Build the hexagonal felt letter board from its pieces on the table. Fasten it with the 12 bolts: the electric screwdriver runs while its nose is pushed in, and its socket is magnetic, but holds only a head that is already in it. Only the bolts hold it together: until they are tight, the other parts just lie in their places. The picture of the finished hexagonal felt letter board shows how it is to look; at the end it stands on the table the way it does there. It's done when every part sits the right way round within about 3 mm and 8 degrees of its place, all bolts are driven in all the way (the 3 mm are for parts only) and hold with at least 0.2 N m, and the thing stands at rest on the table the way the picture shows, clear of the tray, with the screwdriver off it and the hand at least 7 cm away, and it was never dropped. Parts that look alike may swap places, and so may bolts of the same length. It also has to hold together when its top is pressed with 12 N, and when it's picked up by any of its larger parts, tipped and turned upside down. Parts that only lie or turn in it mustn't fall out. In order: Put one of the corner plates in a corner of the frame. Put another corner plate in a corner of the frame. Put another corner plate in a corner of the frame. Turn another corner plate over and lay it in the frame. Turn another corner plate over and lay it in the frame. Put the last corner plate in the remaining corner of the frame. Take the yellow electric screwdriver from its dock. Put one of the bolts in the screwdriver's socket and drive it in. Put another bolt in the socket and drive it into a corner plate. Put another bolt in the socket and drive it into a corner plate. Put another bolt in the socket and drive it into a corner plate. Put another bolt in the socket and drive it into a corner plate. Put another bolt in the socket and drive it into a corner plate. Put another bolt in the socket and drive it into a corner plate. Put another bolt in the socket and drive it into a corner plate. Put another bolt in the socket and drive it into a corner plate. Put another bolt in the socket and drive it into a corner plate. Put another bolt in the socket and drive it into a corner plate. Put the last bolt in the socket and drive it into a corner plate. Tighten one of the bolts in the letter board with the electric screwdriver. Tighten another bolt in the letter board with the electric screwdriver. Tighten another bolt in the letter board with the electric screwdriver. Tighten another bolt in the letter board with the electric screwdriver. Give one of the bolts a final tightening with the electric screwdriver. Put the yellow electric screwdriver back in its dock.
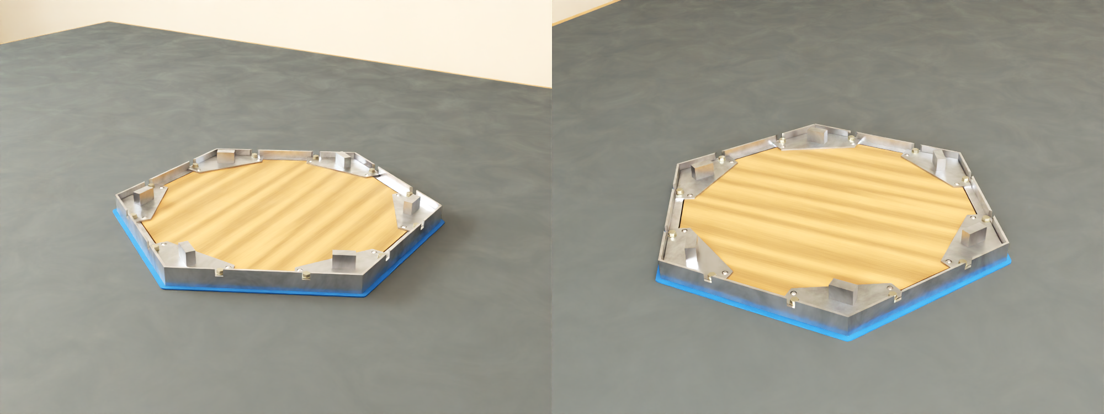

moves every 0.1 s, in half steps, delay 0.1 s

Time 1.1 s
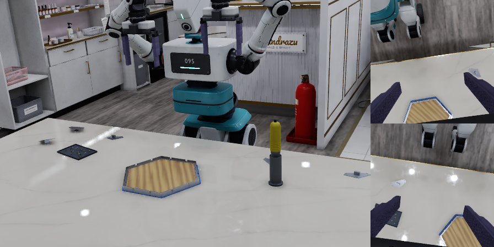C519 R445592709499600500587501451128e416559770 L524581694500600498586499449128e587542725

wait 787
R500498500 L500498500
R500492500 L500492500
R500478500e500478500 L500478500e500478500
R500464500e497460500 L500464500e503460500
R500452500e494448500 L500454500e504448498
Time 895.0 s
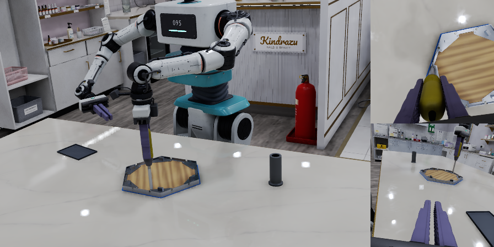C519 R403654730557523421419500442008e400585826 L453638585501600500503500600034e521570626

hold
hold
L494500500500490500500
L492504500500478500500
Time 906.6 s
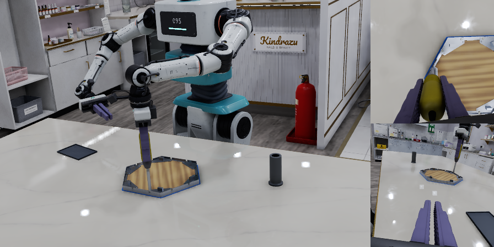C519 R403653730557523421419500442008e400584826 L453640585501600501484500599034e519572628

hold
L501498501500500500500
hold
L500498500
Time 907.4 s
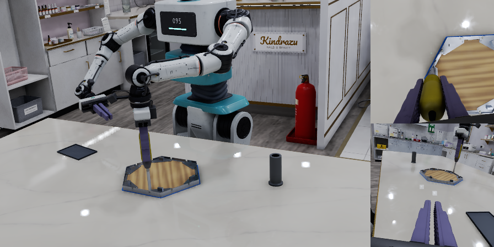C519 R403653730557523421419500442008e400584826 L452640585501600501494500600034e519573628

L499498501500596500500
L499498501499606501500e503490497
L500498500499608501500
L500498500500608500500
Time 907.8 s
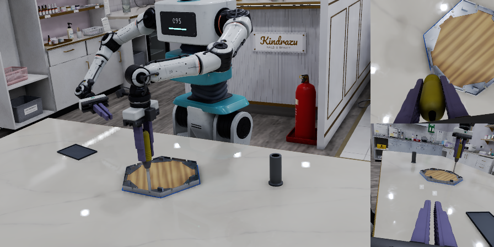C519 R403653730557523421419500442008e400584826 L450640587501600499561500579034e518572628

L500498500500608500500
L501498501500608500500
L501498501500608500500
L501498501500606500500e503490497
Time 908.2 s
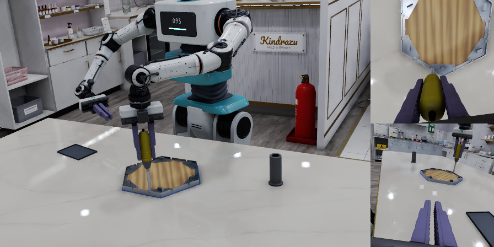C519 R403653730557523421419500442008e400584826 L451640591501600499600499509034e519571628

L500498500500606500500
L501498499500608500500
L500498500500608500500
L500496500500608500500
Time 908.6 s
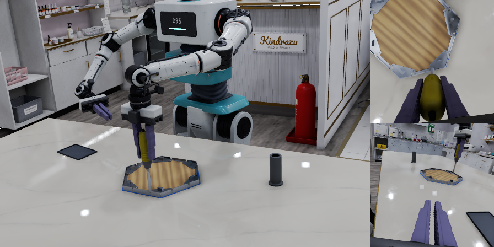C519 R403653730557523421419500442008e400584826 L454640593500600499575499434034e519570627

L500496500500608500500
L500496500500608500500e503490497
L500498500500608500500
L500498500500608500500
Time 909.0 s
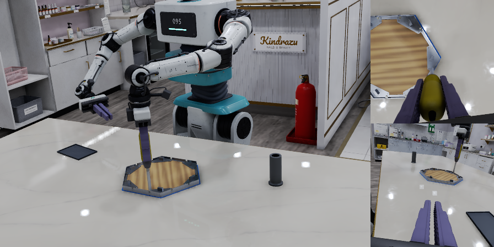C519 R403653730557523421419500442008e400584826 L457640592499600500503500400034e519569627

L499496499500608500500
L500498500499608501500
L500498500499608501500e504492498
L501498499500608500500
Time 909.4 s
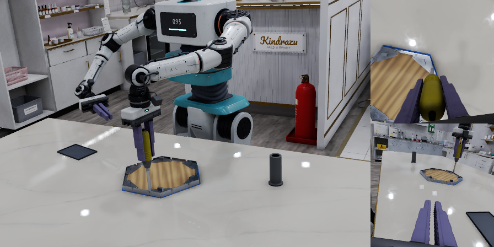C519 R403653730557523421419500442008e400584826 L459640590499600500429499430034e519569627

L500496500500606500500
L500498500500608500500
L500498500500608500500
L500498500500608500500e499494499
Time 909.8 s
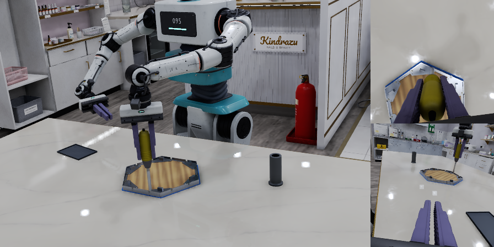C519 R403653730557523421419500442008e400584826 L458640586500600501400500504034e519568627

L499498499500604500500
L499496499500584500500
L499498501500560500500
L499498501500534500500
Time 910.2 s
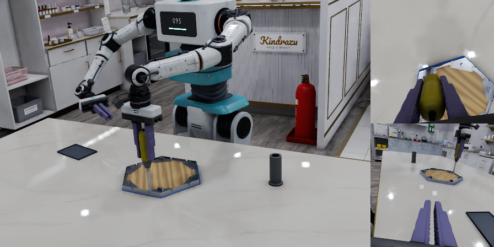C519 R403653730557523421419500442008e400584826 L455639584501600501426500567034e519567627

L500498500
hold
hold
hold
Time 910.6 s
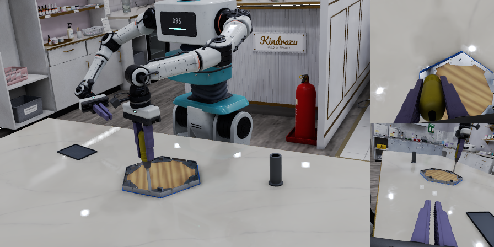C519 R403653730557523421419500442008e400584826 L455640584501600501433500574034e519567627

hold
hold
L500498500
hold
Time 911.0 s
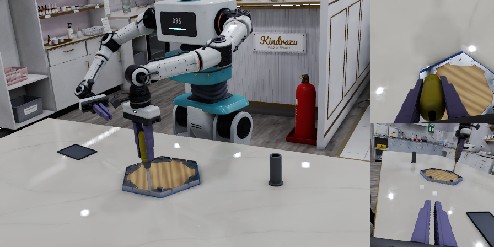C519 R403653730557523421419500442008e400584826 L455640584501600501432500574034e519567627

hold
hold
hold
L500498500500498500500
